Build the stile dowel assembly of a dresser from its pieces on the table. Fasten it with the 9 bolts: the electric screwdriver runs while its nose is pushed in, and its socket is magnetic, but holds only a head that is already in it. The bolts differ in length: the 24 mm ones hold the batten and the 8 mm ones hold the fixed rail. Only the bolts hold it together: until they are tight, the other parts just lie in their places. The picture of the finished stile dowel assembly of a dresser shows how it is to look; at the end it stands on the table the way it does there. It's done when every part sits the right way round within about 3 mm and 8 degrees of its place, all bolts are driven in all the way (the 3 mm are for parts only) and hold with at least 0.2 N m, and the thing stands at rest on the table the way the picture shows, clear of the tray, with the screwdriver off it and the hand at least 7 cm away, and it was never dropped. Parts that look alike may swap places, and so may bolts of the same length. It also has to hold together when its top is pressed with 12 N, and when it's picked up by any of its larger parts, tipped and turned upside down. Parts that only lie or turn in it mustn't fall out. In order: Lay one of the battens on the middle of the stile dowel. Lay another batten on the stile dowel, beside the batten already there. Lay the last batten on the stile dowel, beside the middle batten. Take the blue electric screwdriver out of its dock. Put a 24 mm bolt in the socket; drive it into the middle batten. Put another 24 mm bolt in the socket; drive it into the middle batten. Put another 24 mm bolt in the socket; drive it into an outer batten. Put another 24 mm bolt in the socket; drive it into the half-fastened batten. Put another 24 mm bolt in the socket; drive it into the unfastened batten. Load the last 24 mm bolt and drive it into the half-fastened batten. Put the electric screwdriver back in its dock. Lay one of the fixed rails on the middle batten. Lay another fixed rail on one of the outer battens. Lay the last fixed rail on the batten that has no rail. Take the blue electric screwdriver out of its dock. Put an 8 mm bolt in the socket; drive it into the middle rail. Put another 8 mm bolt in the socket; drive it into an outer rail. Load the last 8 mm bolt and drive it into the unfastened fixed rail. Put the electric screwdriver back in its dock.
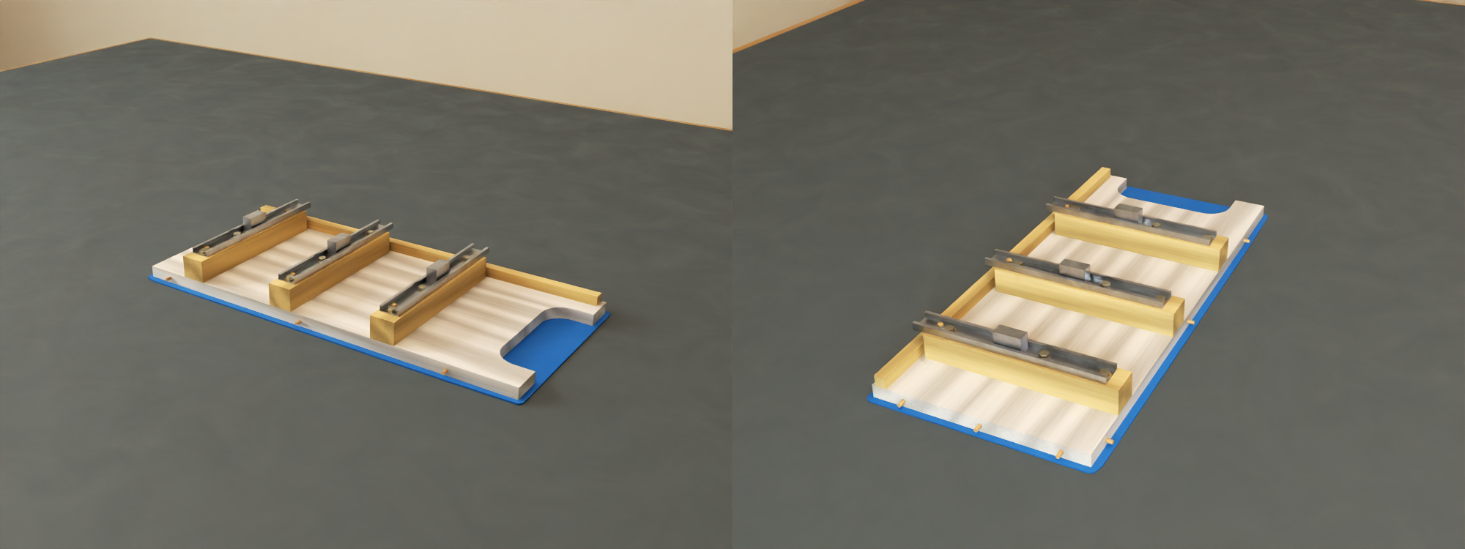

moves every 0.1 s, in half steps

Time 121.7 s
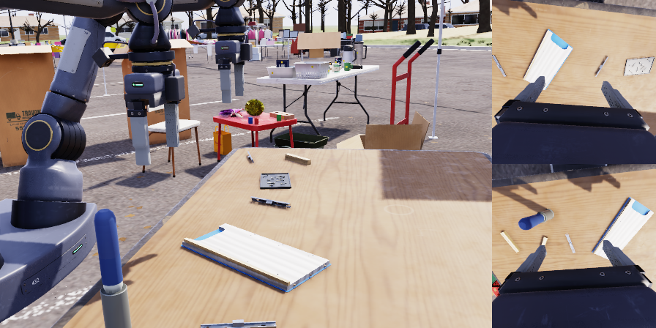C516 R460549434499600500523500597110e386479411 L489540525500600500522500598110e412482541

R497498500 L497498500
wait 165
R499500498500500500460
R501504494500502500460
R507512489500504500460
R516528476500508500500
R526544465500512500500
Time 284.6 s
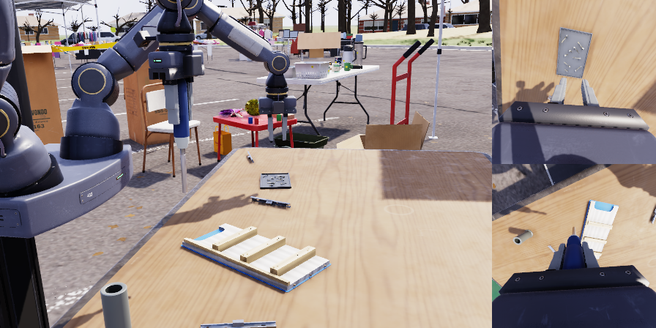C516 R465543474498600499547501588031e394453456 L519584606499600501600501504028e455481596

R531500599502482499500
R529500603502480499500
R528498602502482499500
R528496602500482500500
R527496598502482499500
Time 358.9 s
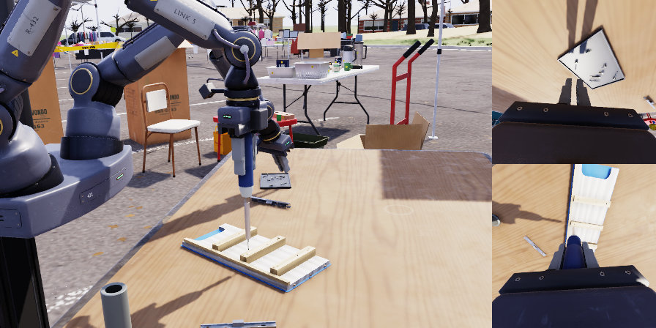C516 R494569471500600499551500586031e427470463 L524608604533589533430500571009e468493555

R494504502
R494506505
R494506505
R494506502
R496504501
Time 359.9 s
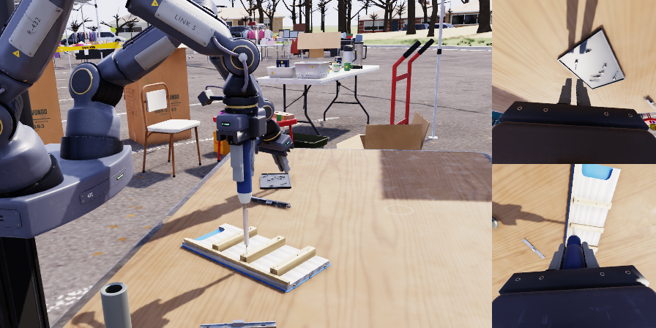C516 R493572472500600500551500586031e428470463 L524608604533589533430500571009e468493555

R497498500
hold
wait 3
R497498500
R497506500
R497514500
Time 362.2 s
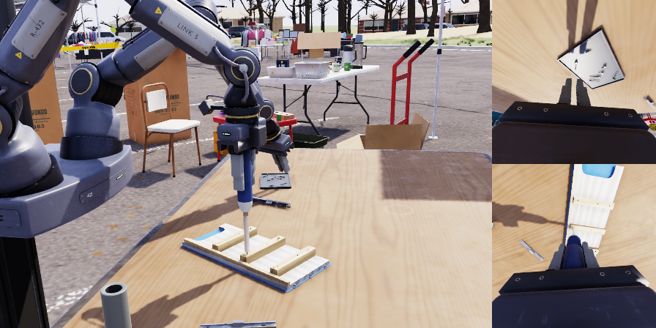C516 R493577472500600499551501586031e430472464 L524608604533589533430500571009e468493555

R497506500
hold
hold
hold
hold
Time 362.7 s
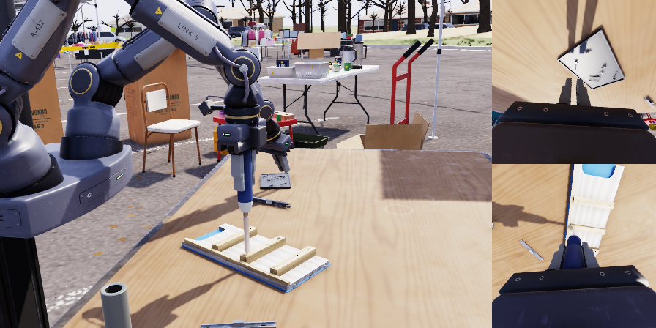C516 R493577472500600499551501586031e430472464 L524608604533589533430500571009e468493555

hold
hold
hold
R497506500
hold
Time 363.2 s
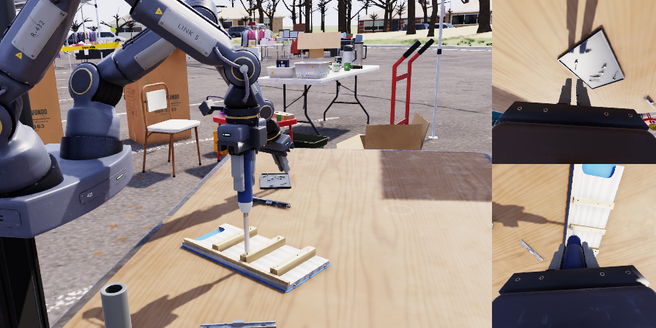C516 R493577472500600499551501586031e430472464 L524608604533589533430500571009e468493555

hold
hold
hold
hold
hold
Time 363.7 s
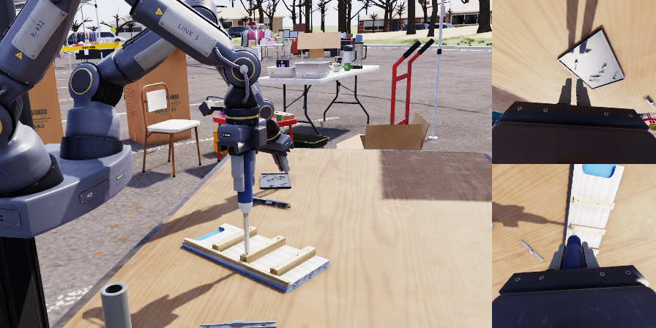C516 R493577472500600499551501586031e430472464 L524608604533589533430500571009e468493555

hold
R496506498
hold
hold
R497504500
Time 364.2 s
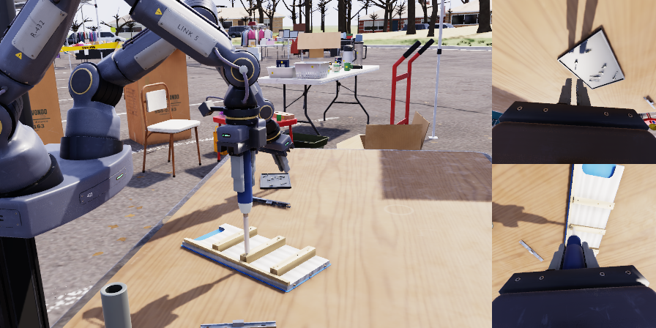C516 R493577472500600499551501586031e430472464 L524608604533589533430500571009e468493555

hold
R497506500
hold
hold
hold
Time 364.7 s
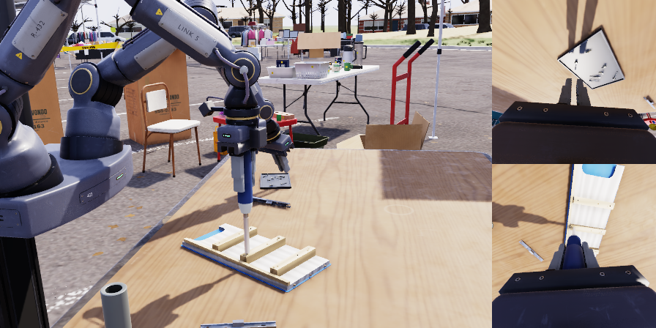C516 R493578472500600499551501586031e431473464 L524608604533589533430500571009e468493555

hold
hold
hold
R497506500
hold
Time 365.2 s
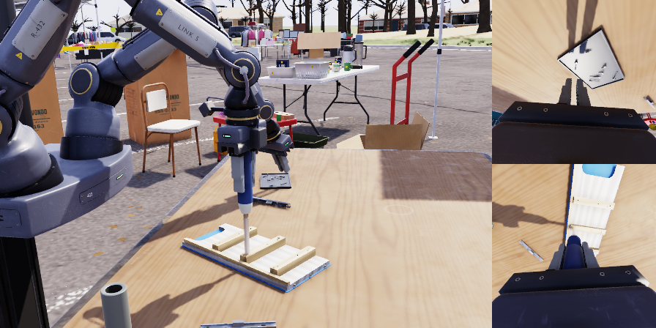C516 R493578472500600499551501586031e431473464 L524608604533589533430500571009e468493555

hold
hold
hold
hold
R496506498
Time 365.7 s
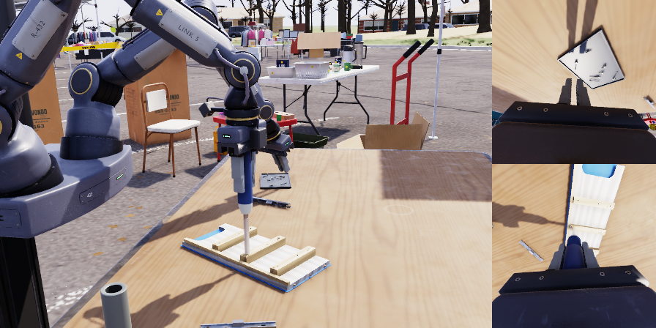C516 R493578472500600499551501586031e431473464 L524608604533589533430500571009e468493555

hold
hold
hold
R497506500
hold
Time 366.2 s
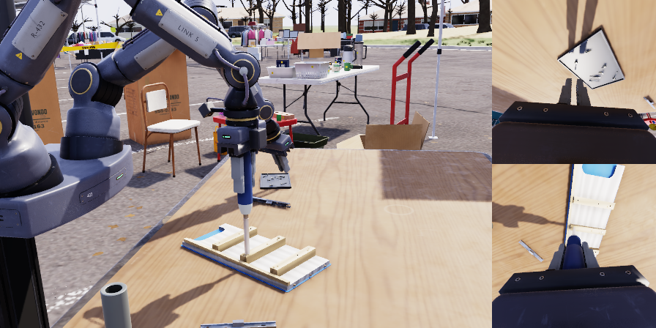C516 R493578472500600499551501586031e431473464 L524608604533589533430500571009e468493555

hold
hold
hold
hold
hold
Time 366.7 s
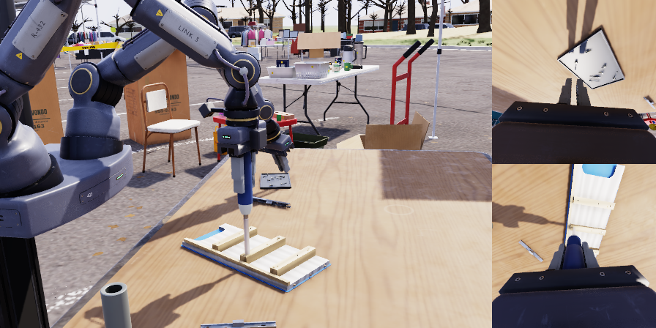C516 R493578472500600499551501586031e431473464 L524608604533589533430500571009e468493555

R497506500
hold
hold
hold
hold
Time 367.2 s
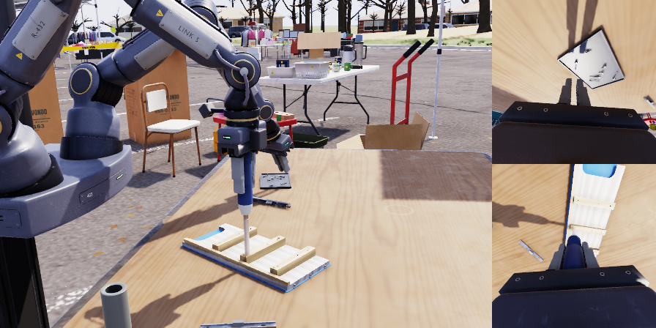C516 R493578472500600499551501586031e431473464 L524608604533589533430500571009e468493555

hold
R497500500
R497494500
hold
hold
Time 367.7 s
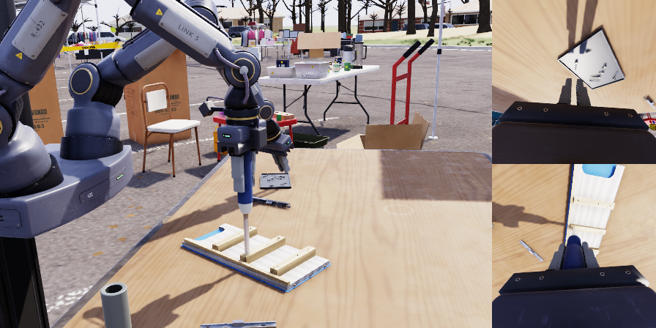C516 R493578472500600499551501586031e430473464 L524608604533589533430500571009e468493555

hold
R497498500
Re502502506
hold
hold
R497496500500494500500
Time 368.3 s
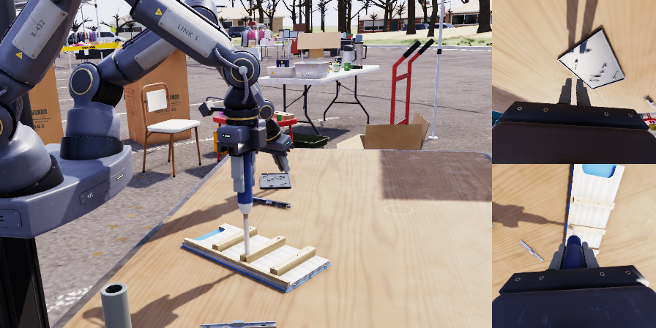C516 R493578472500600499551501586031e430472465 L524608604533589533430500571009e468493555

R497494500501492502500
R497488500501494502500
R497482500
hold
hold
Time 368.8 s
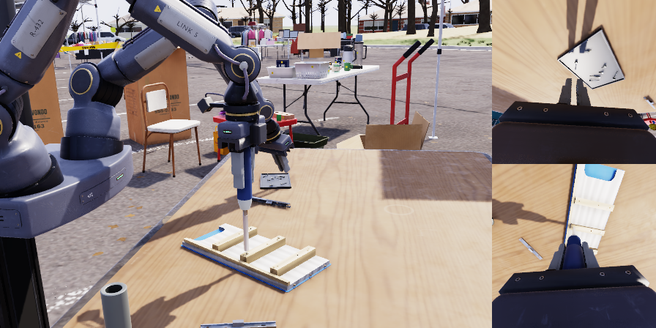C516 R493576472499600500547500588031e430472464 L524608604533589533430500571009e467493555

hold
hold
hold
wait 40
R497492500 L497502500
R498484501 L497510500500498500500
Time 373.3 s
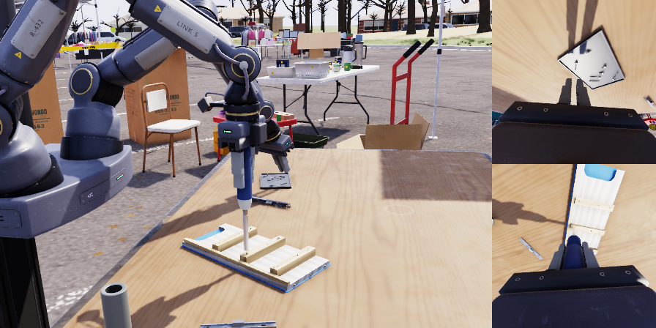C516 R493575472499600500547501588031e430472464 L524608604533589533430500571009e468493555

R498476501 L497520503
R497474500 L498526504
R497478500 L497528503
R497482500 L497528500500498500500
L497522500
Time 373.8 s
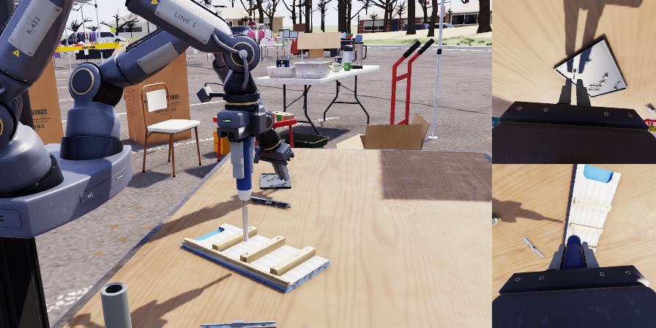C516 R493570473499600500547501588031e427470464 L524616604532589533428500570009e470499556

L499516498
L497512500
L497508500
L497504500
hold
L499502498
hold
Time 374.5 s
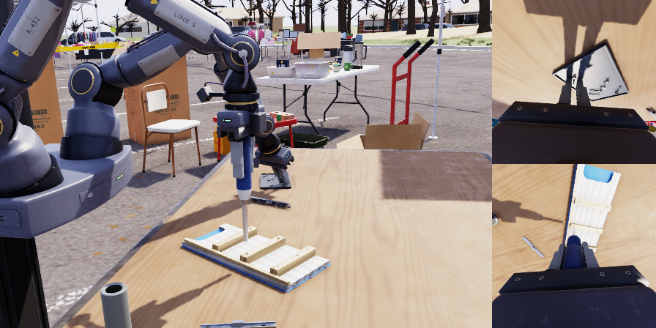C516 R493570472499600500547501588031e427470464 L524618604532589533428500570009e472501556

hold
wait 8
L499502498500500500497
hold
hold
L497502503500500500497
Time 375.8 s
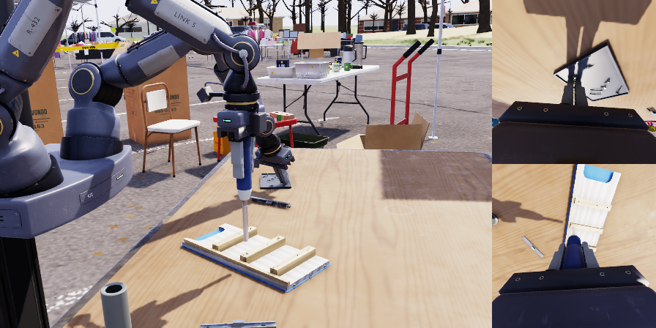C516 R493571472499600500547501588031e427470464 L524618604533588533428500570002e472501555

hold
hold
L496502501500500500504
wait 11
R498494504 L496498501
R496488514500498497500 L496494501
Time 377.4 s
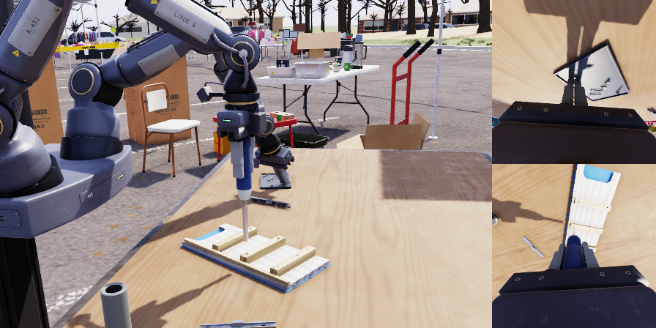C516 R493570472499600500547501588031e427470464 L524618604533588533428501570002e471501556

R492478530500496497500 L496482498498500501500
R486470548500494500500 L495468494497500500500
R481462565500492500500 L486460480488496502500
R482456575500490500500 L475460464475494505500
R479450580500490500500 L460460442461490509500
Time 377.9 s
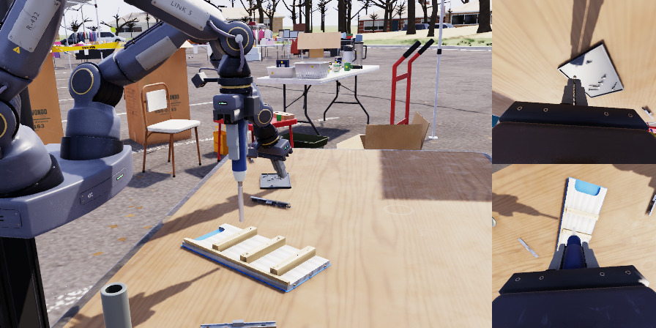C516 R490563486500600500542500591031e423466469 L521611600531591526427505568002e468492559

R478448586500490500500 L447462424449488514500
R478450586500490500500 L438464411442484517500
R480452585500490500500 L437464406439484520500
R480450585500490500500 L438462404438484526500
R480448585500488500500 L439460402438484528500e480482545
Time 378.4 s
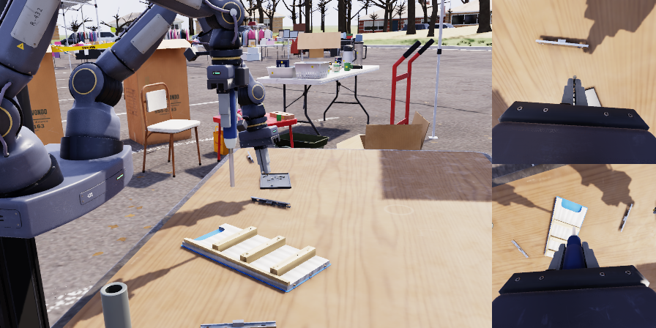C516 R486552506500600499535501594031e419463477 L508603581517598487418521553002e458478577

R480448585501488502500 L436456402440484532500
R477450585501490502500 L434454402442486533500
R477456582502490499500 L435452403444486536500
R480462579502490499500 L434452402444488539500
R487474560500492500500 L438456411448490538500
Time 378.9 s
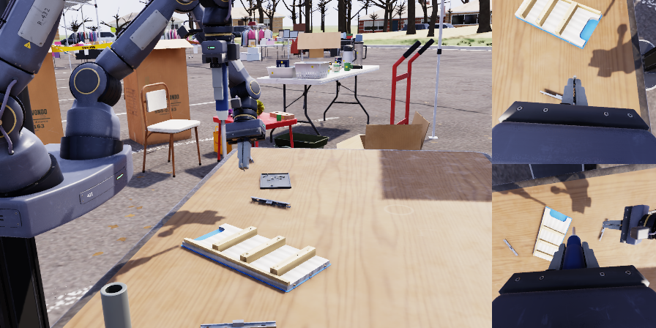C516 R481539530500600500525500597031e417464487 L491590554493578437405514529002e456477584

R492488540 L445460418454492536500
R494500521500498500500 L455466431465494529500
R495504507 L464474441475496521500
R497504500 L478484458486498512500
L489492475
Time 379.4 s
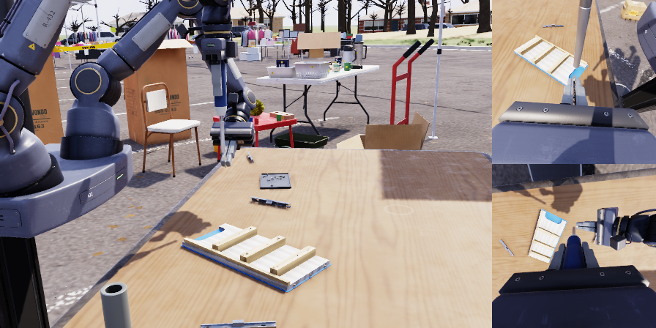C516 R480539536500600499523501597031e418465490 L481583538482554418402500522002e458480586

L494498487
hold
R496496498
L499498498
hold
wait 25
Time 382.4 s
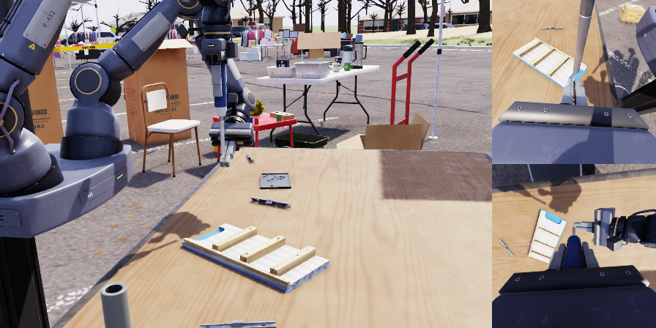C516 R480539536500600499523501597031e418465490 L480583536481554418402499522002e458480586

R499500498502514499500
R499506498502540499500
R499512498500560500500
R497512500500570500500
R499510498500570500500 L497498500
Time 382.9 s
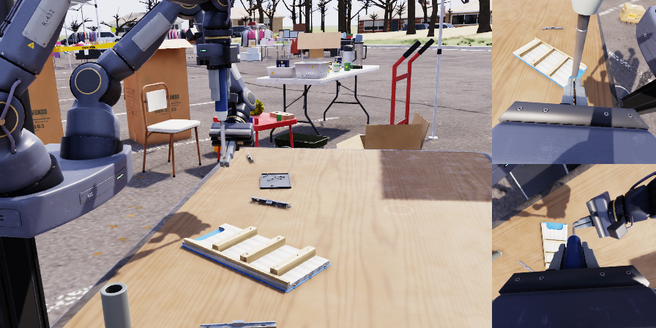C516 R480542536500600499562500579031e417465493 L480583536481554418402499522002e458480586

R497506500500558500500
R497502497500540500500
R497500497
R497498497500504497500
hold
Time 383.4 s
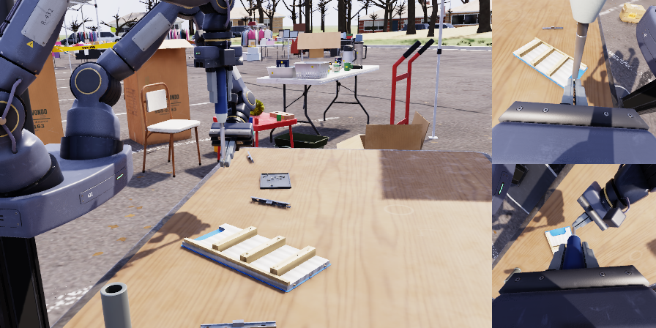C516 R480543536500600500579500562031e416465495 L480583536481554418402499522002e458480586

R499498498499500498500
R499498498
hold
hold
hold
R497496497499488498500
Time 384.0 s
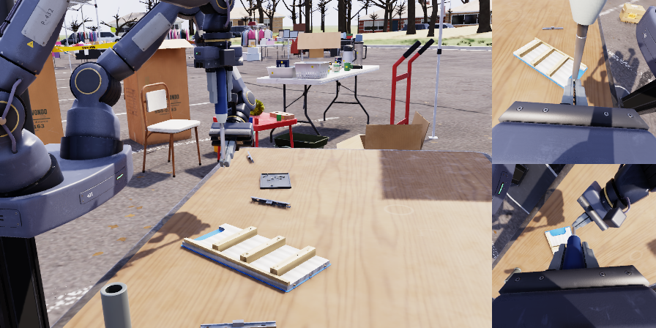C516 R480543536500600499578500562031e416465495 L480583536481554418402499522002e458480586

R497498497499466498500
R497500497499446498500
R497498497499438498500
R499498498499436498500 L499496498500502500490
R499496498500438500500
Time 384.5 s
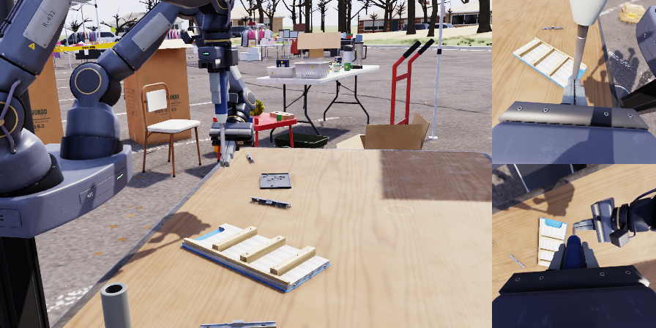C516 R480543536500600499539501592031e418465492 L480583536481554418403499522000e458480586

R497498500500438500500
R496500498502436499500
R494498499502436499500 L496498498
R496498498500436500500 L496498498
R499498498500436500500
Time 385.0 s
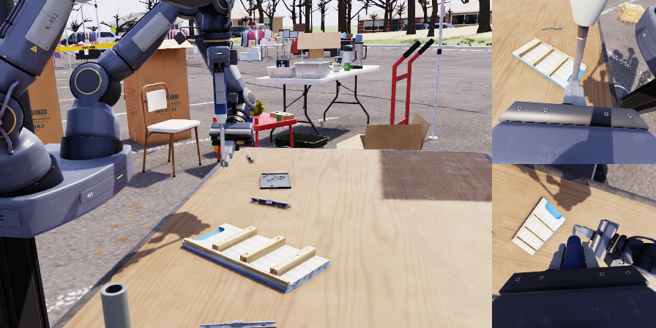C516 R480543536500600499483501599031e420466488 L480583536481554418403499523000e458480586

R499498498500438500500
R497498497500460500500
R496498498502508499500
R497498500502546499500
R497498500500562500500
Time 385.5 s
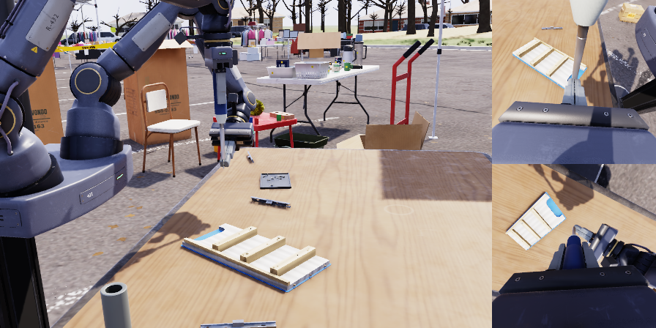C516 R480543536500600499481501598031e421466487 L480583536481554418403499523001e458480586

R499500498500564500500
R499500498502566499500
R496498498500564497500
R497498500500564497500
R499498498499562498500
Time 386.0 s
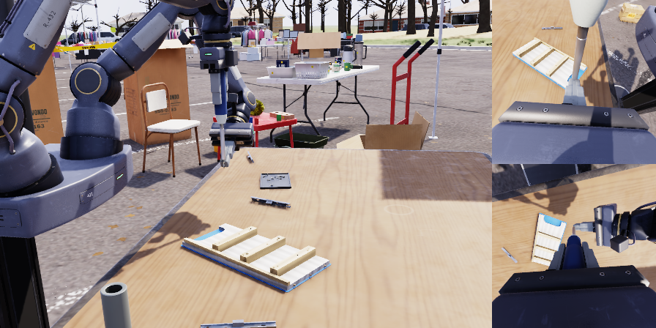C516 R480544536500600499538501593031e418465491 L480583536481554418403499522000e458480586

R500498497500562500500
R497498497502564499500
R497498497500564497500
R497498500499548498500
R497498500499518498500
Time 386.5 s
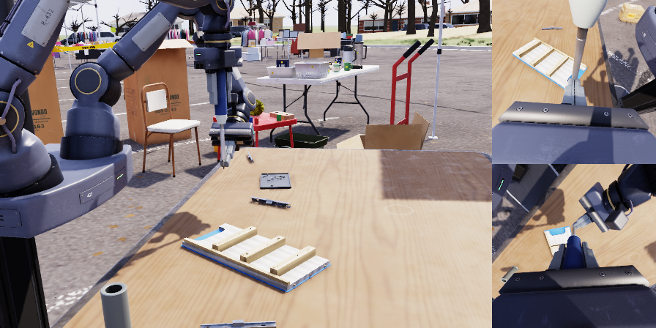C516 R480544536500600499577501564031e416465495 L480583536481554418403499522000e458480586

R499498498499498498500
R497498497
L497498500500500500504
hold
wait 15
L497498497500500500514
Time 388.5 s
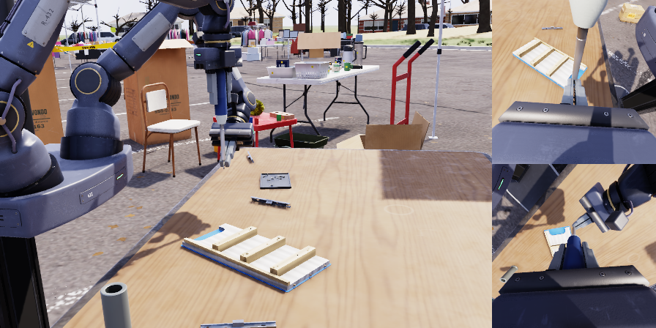C516 R480544536500600499575500566031e416465495 L480583536481554418403499522002e458480586

L497498497500500500510
hold
L497498500
hold
hold
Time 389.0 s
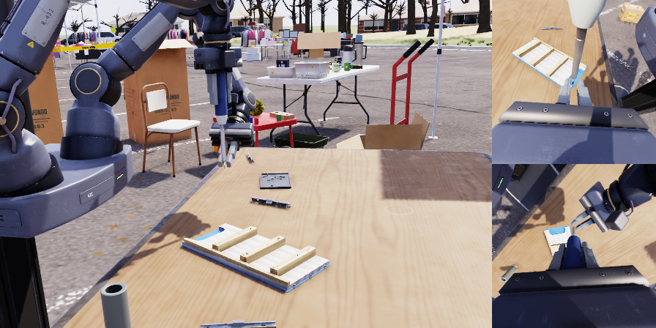C516 R480544536500600499575501566031e416465495 L480583536481554418403499522012e458480586

hold
L498496501
L499496508
R497494497 L505494522503498500500
R499492496 L512496537507496502497
R507494486502498499500 L522504555516492507506
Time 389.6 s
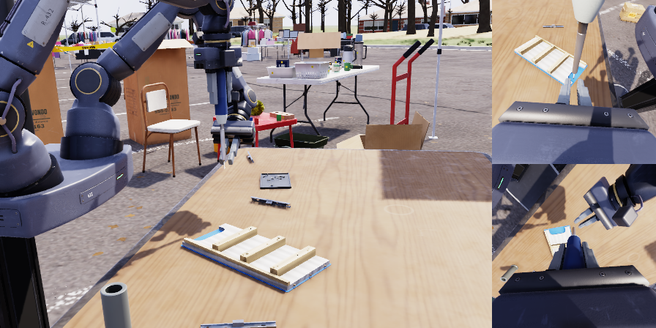C516 R480544536500600499575501566031e416465495 L482582541481555419402498521012e457480587

R517498473500496500500 L533514571525486511500
R533504452501494502500 L539522582533482514500
R546512436500492500500 L540526589537478516500e510506481
R555518425502490499500 L541528593540476516500
R557522421500488500500 L543526595538474515500
